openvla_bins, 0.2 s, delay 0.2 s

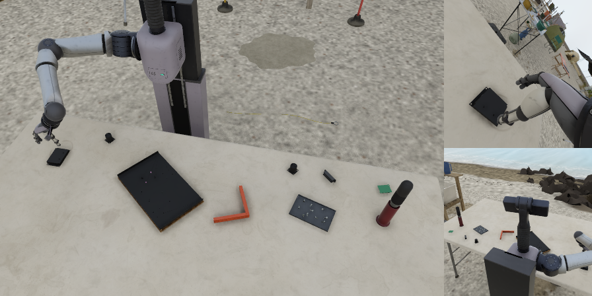R -698 -23 1387, 2 65 76, -97 -16 16, 72, tips 12 -2 105, 20 82 106, 5 82 105, -9 34 55. Base. Camera 1125, -1 -65 -76

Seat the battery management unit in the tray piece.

128 136 138 128 127 127 235 128 128 128 128 128 128 128 128 128 128 128 128 128 128 128
